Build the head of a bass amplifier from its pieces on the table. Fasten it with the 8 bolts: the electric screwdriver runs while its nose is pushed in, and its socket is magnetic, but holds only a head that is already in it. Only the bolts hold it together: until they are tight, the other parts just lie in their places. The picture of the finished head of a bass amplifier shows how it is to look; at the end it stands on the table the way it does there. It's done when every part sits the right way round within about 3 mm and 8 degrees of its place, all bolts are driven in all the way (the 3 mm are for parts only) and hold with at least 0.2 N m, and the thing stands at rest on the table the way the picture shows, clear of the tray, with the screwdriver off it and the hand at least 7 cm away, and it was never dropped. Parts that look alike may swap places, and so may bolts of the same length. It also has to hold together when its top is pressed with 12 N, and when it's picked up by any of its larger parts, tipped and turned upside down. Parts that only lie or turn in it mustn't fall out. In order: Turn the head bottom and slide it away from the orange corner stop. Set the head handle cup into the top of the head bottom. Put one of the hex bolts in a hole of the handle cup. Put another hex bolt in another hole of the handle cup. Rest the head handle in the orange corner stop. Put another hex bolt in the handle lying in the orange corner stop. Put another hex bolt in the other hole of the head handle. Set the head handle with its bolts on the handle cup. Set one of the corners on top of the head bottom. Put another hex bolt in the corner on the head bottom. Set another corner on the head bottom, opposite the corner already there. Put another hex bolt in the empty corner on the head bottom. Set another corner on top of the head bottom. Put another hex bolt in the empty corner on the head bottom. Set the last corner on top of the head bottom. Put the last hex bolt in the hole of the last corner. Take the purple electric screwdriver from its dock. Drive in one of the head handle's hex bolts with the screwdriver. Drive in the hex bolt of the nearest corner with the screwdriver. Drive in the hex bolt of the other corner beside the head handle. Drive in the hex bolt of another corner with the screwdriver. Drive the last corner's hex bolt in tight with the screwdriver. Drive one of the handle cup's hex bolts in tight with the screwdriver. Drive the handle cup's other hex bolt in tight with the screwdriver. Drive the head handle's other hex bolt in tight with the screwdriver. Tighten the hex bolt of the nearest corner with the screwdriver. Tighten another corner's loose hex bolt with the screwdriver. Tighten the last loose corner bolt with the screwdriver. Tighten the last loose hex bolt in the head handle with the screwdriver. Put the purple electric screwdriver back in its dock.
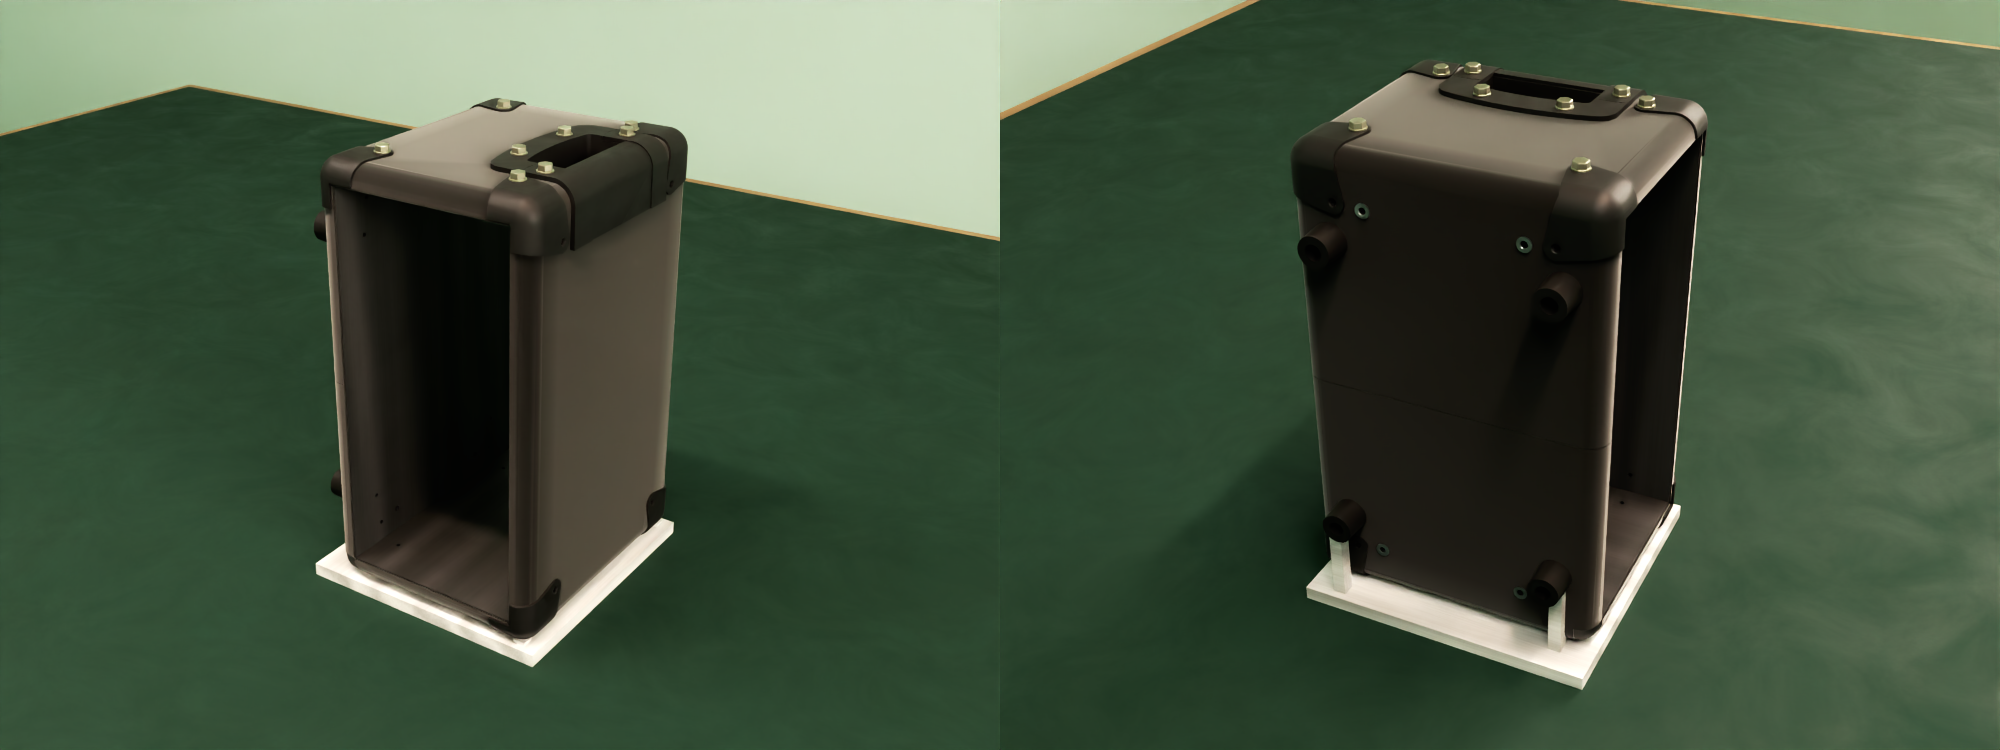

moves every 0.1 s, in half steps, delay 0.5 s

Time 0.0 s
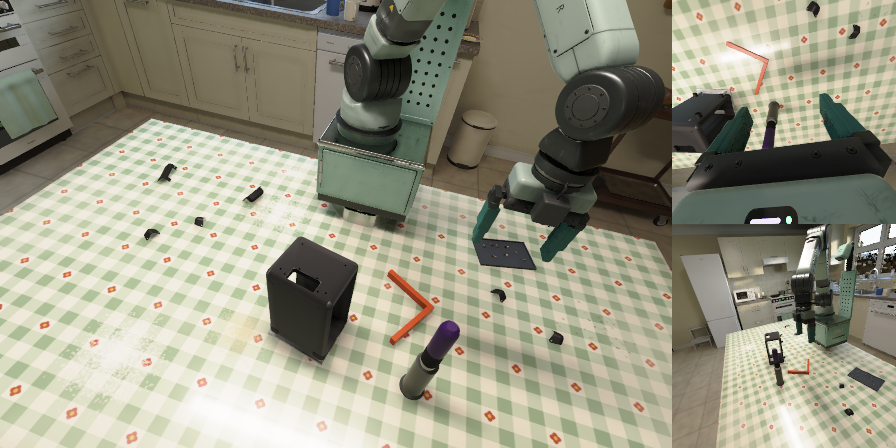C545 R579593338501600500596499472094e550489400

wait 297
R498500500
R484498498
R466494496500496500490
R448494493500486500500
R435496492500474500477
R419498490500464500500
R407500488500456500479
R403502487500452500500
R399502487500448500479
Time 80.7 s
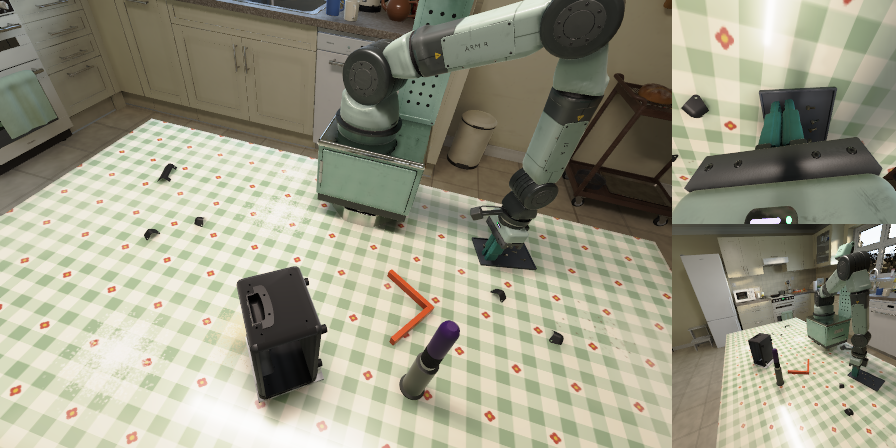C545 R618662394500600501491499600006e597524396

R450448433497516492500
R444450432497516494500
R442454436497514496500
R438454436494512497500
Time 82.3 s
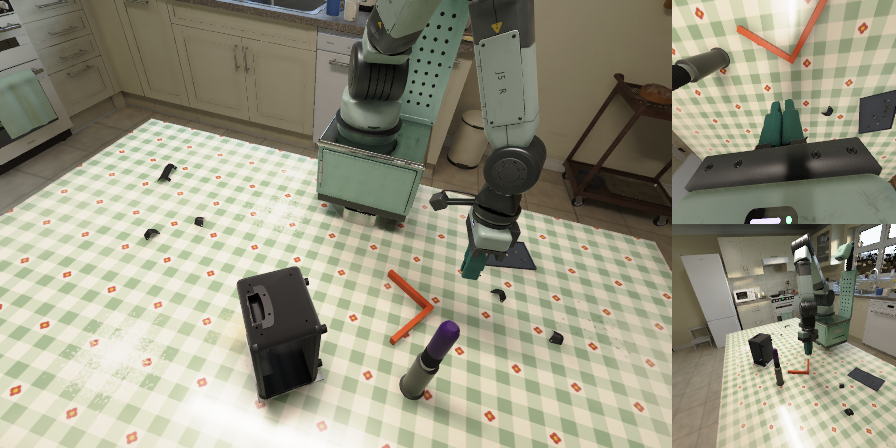C545 R574621345504599491520508598006e538497385

R402470459501484542500
R402470465500482548500
R397472469499480552500
R391474472499480556500
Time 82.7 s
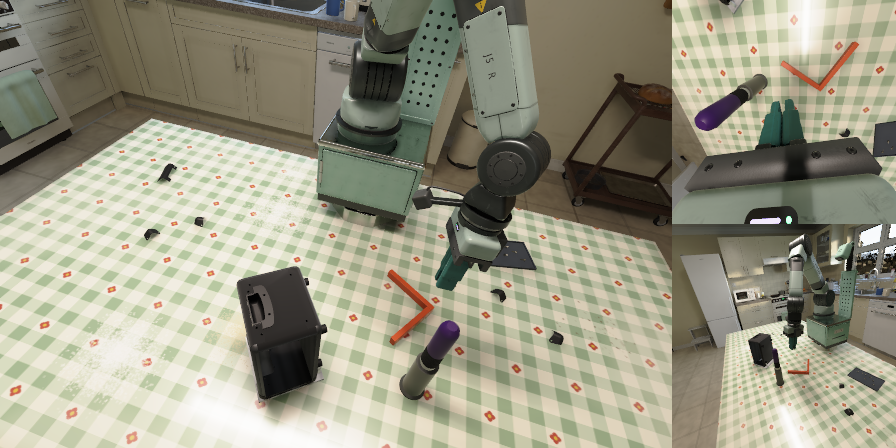C545 R556614333487599490513512599006e533496386

R392476474499480558500
R398478477496480560500
R408484480497482558500
R417490485495484556500e520536466
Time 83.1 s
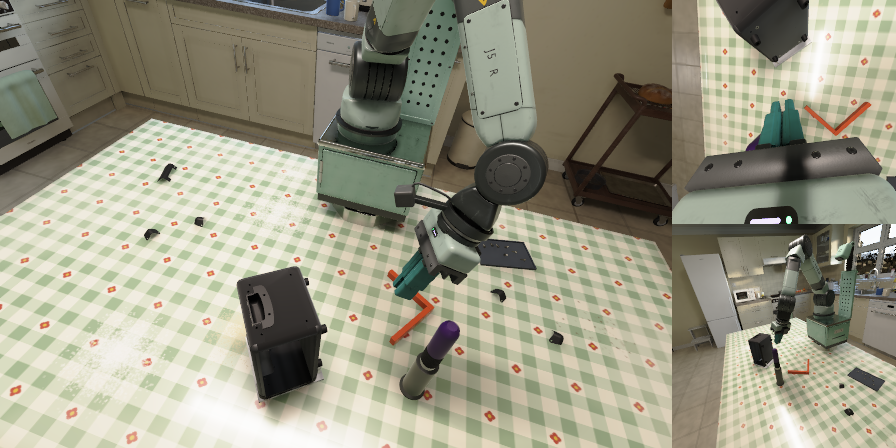C545 R535607324459591488497512599006e535497384

R427498489494486550500
R433504491493486541500
R440506494494490531500
R452512496497494520500
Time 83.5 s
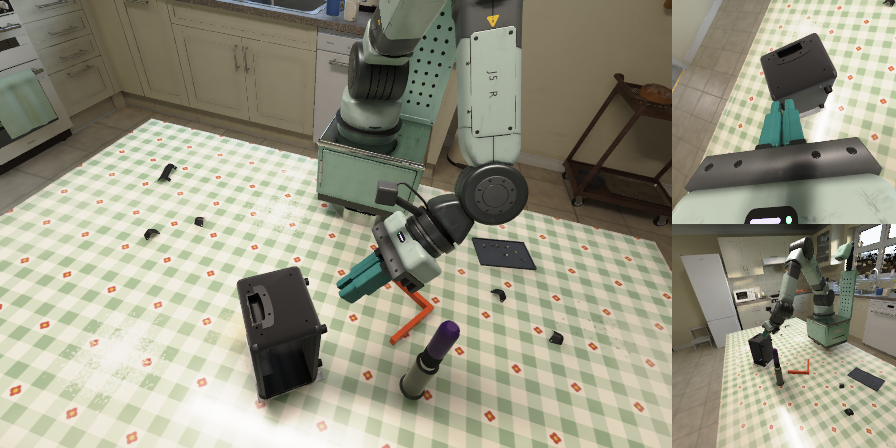C545 R512602318428566479479508597006e539500381

R468516496499498508500
R482512498
hold
R500502500500498500500
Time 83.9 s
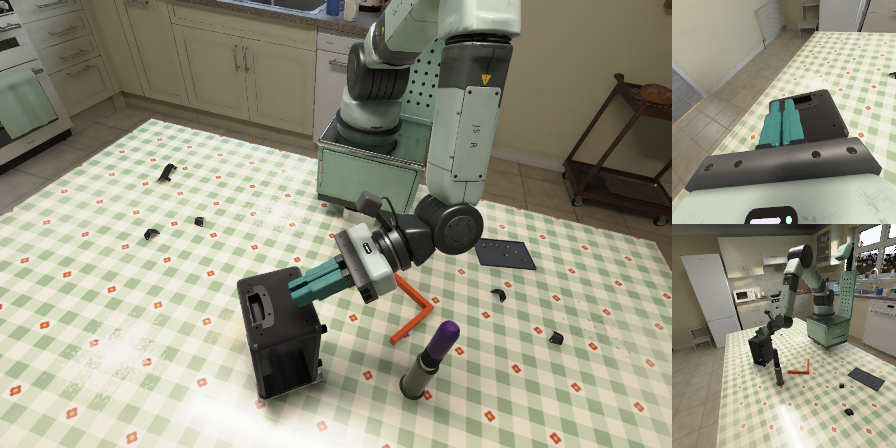C545 R495601316412536469467502594006e543508374

hold
R500500502
hold
hold
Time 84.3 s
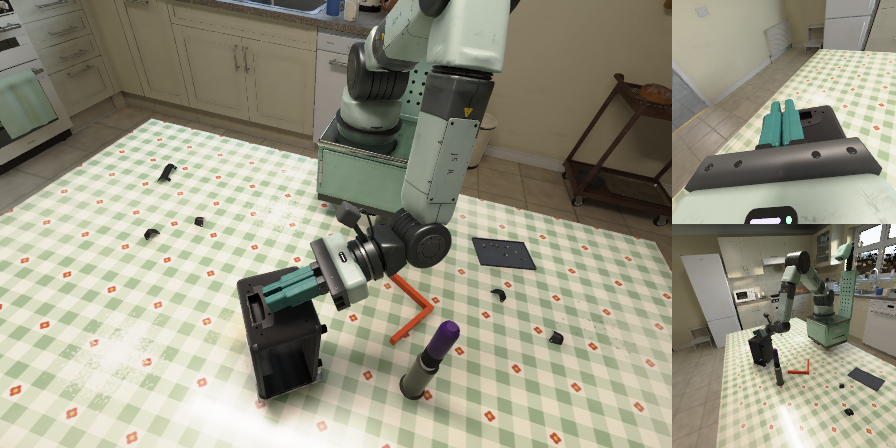C545 R487603315410527466465500594006e542513369

hold
hold
hold
hold
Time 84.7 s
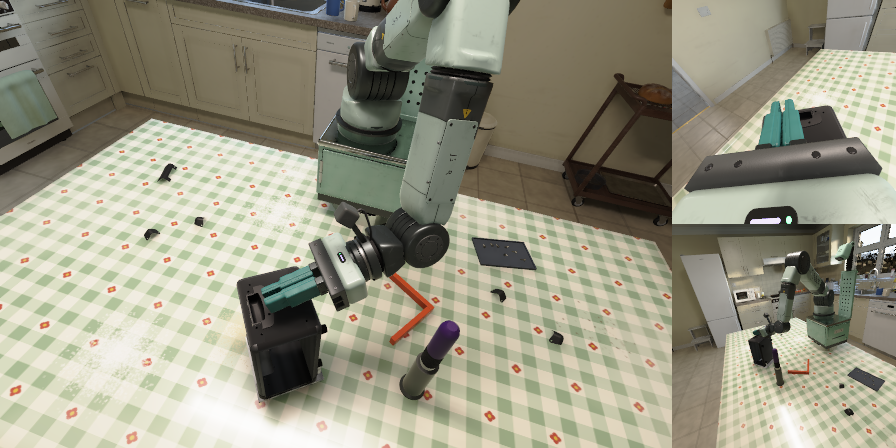C545 R487604315410527465464500593006e542513369

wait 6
R495504507
R486510528
R478514544500500502500
R481512538
hold
hold
R500500500
hold
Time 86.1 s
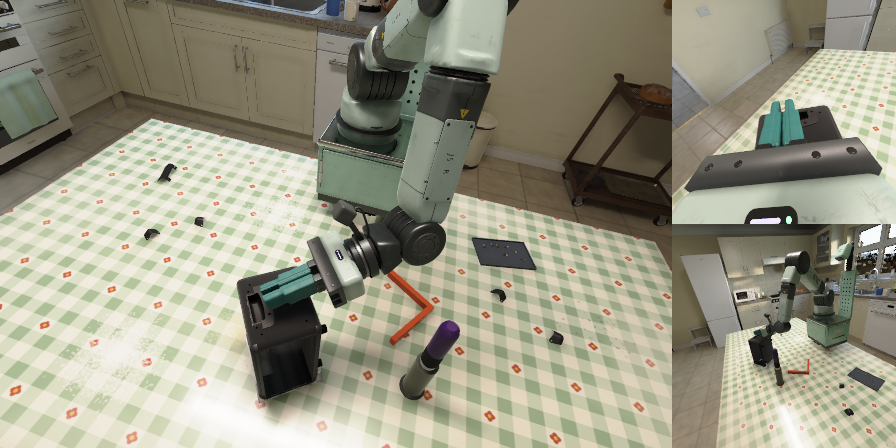C545 R486604317410527465464500593006e542513369

hold
hold
hold
R500502500
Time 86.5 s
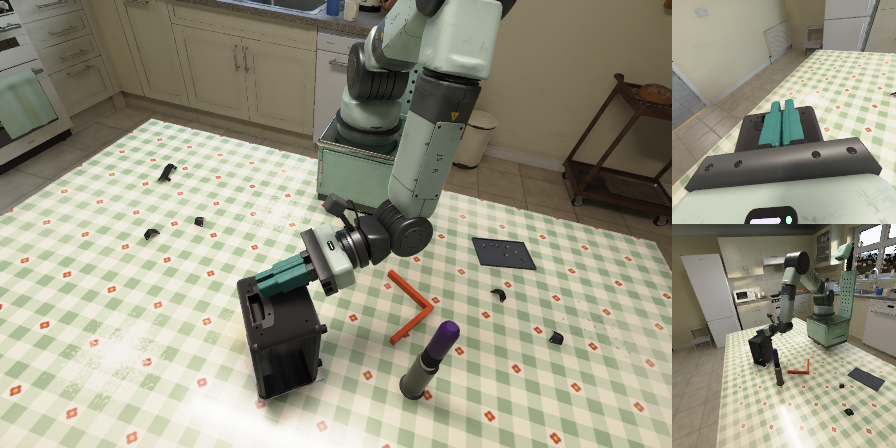C545 R483606322410527465464500593006e542513369

R500506500502500498500
R500508500
R500506500
hold
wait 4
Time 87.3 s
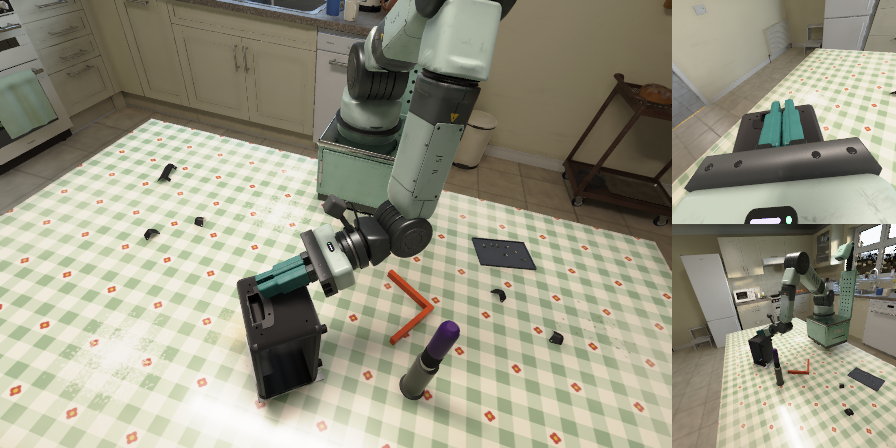C545 R483607322410527466464499593006e541514369

R500500500500500500500
R498496500
R498496500498500500500
hold
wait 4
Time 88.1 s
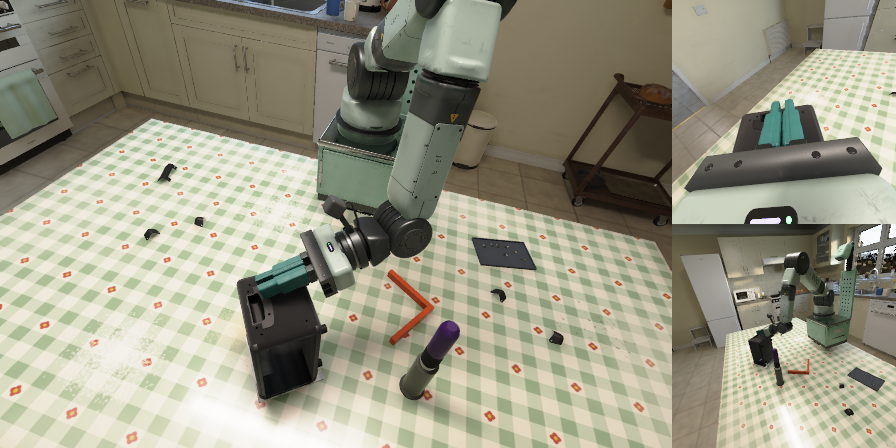C545 R483607322410527466464499593006e541514369

hold
hold
R500502500502500498500
R500506500502500496500
R500506500502500496500
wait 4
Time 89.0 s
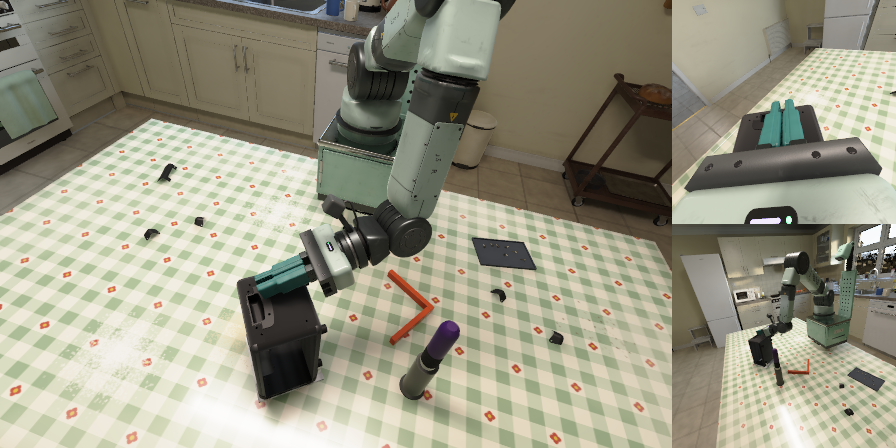C545 R483607322410528466464499593006e541513369

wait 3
R500504500498500500500
R500508500
R500508500
hold
R500502500500500500500
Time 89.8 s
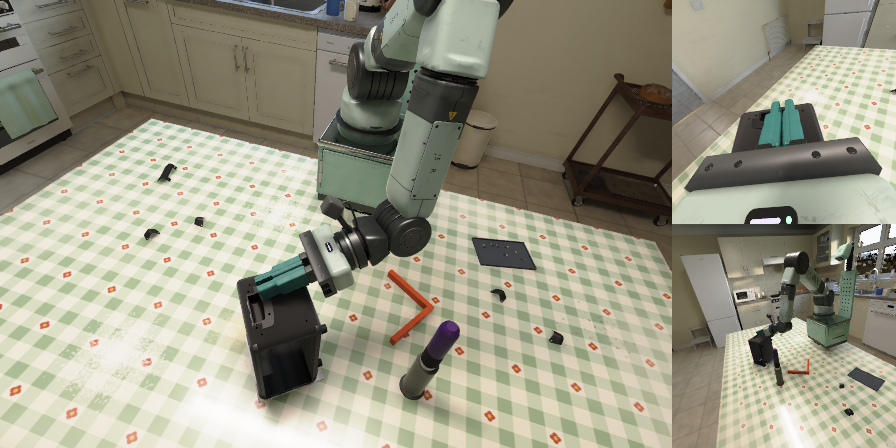C545 R483607322411529466464499593006e541513369

hold
hold
hold
hold
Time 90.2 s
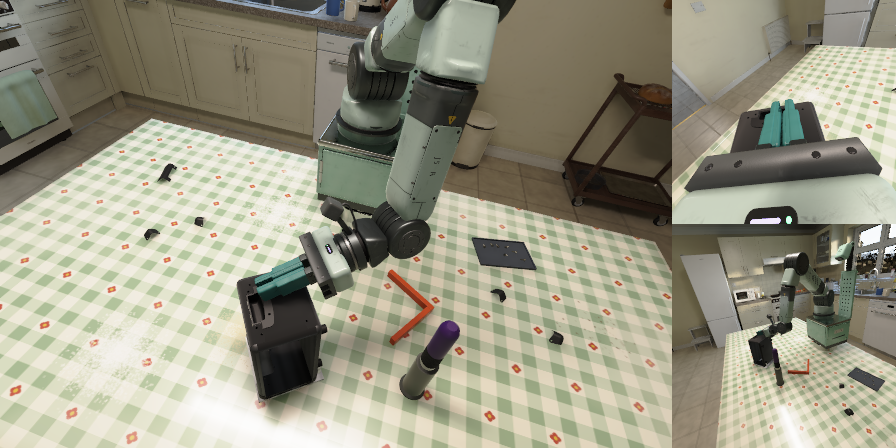C545 R483608322411529466464500593006e541514368

hold
hold
R500500500
hold
hold
hold
hold
hold
R500500500500500500515
R500500500500500500505
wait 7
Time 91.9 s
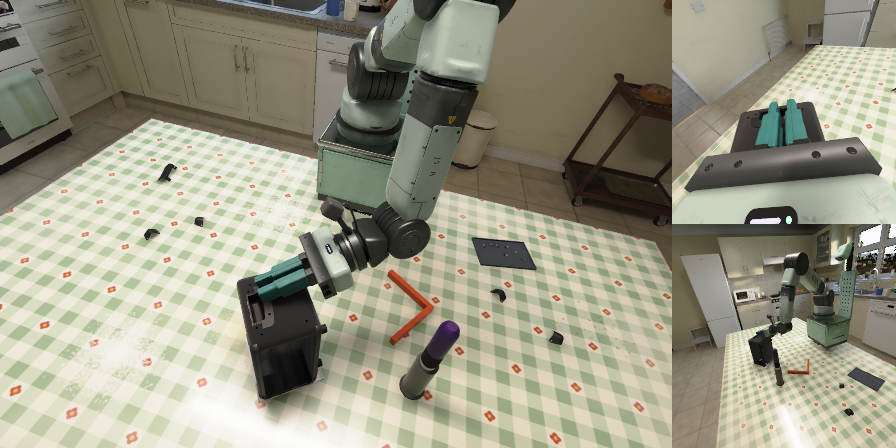C545 R483608322411529466464500593011e541514368

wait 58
R504492501
R508480503
R518472504
R530466504500498500500
R548470500501494494500
R573482499500486486500
R593496500501480480500
R600506505503478476500
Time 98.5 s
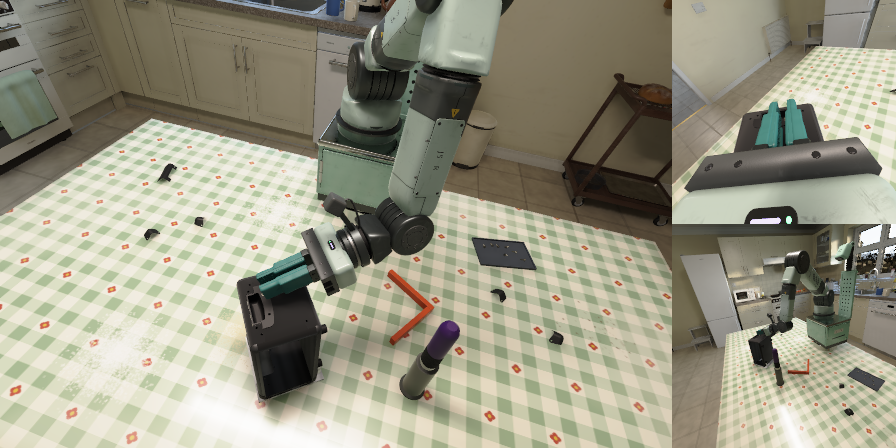C545 R484606323411529465464500593011e541512370

R601514511503478474500
R609522516505478474500
R610528522507478475500
R608528526509478477500
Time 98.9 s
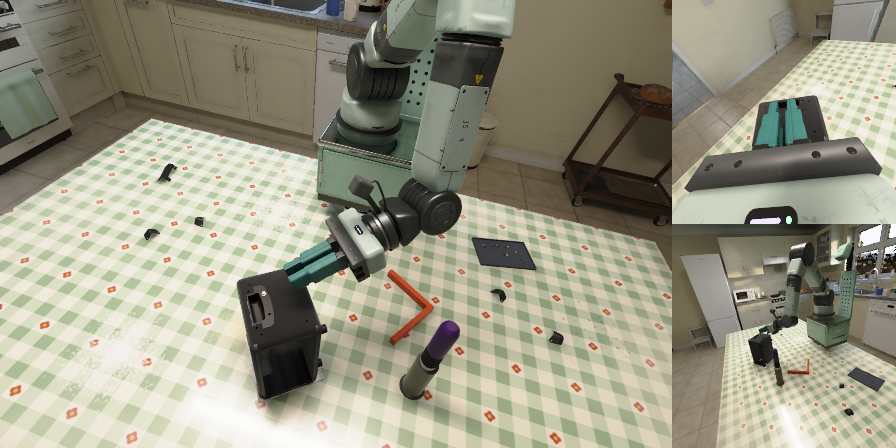C545 R497601323416535459457503590011e544505376

R605528530511478477500
R603532531511478477500
R598536535513478477500
R600538541515478478500
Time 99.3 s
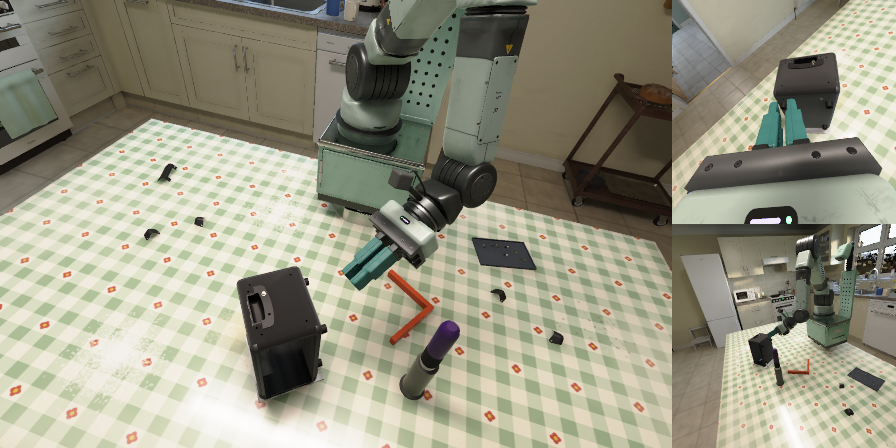C545 R520604326431550448444509582011e548499384

R597536545515480480500
R593534546517480480500
R588532552518480482500
R583534557518480484500
